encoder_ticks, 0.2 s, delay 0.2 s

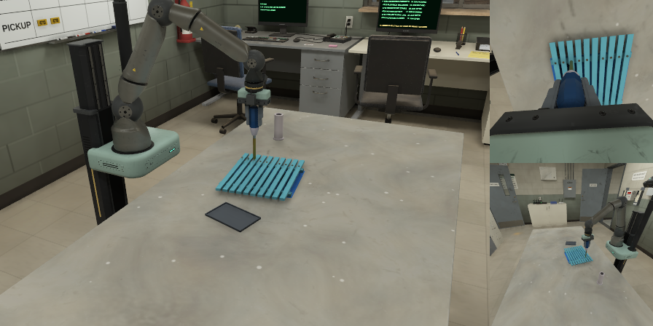R joints -30 20 -15 103 6 58 96, 500 149 181, 0 0 -100, 99 12 0, 33. Torso joints 432. Base. Camera 1155 -1228 725, -41 81 -42, 90 44 -2
1703,2276,1875,3224,2117,2706,3139,33,432,0,0,2048

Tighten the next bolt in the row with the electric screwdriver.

1705,2282,1876,3230,2121,2693,3135,23,432,0,0,2048
